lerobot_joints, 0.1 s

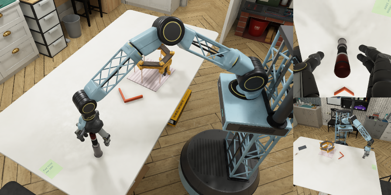R joints -6 56 31 75 -30 58 58, 809 323 146, 0 0 -100, 96 -28 0, 103, tips 0 -69 176, 30 59 178, 0 58 178, -30 123 158. Torso joints 505. Base. Camera 464 934 1154, 9 -67 -73, -99 -13 0
{"j1.pos": -5.7, "j2.pos": 55.7, "j3.pos": 31.2, "j4.pos": 74.7, "j5.pos": -30.4, "j6.pos": 57.9, "j7.pos": 58.2, "grip.pos": 68, "thumb_x.pos": 0.0, "thumb_y.pos": -68.9, "thumb_z.pos": 176.1, "index_x.pos": 30.3, "index_y.pos": 58.5, "index_z.pos": 178.3, "middle_x.pos": 0.0, "middle_y.pos": 57.8, "middle_z.pos": 178.4, "ring_x.pos": -30.3, "ring_y.pos": 123.2, "ring_z.pos": 158.4, "t1.pos": 505.2, "forward.pos": 0.0, "left.pos": 0.0, "turn_left.pos": 0.0}

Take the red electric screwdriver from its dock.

{"j1.pos": -5.5, "j2.pos": 56.4, "j3.pos": 31.5, "j4.pos": 74.7, "j5.pos": -31.2, "j6.pos": 57.3, "j7.pos": 58.6, "grip.pos": 56, "thumb_x.pos": 0.0, "thumb_y.pos": -59.9, "thumb_z.pos": 176.1, "index_x.pos": 30.3, "index_y.pos": 47.5, "index_z.pos": 178.3, "middle_x.pos": 0.0, "middle_y.pos": 46.8, "middle_z.pos": 178.4, "ring_x.pos": -30.3, "ring_y.pos": 125.2, "ring_z.pos": 156.5, "t1.pos": 505.8, "forward.pos": 0.0, "left.pos": 0.0, "turn_left.pos": 0.0}
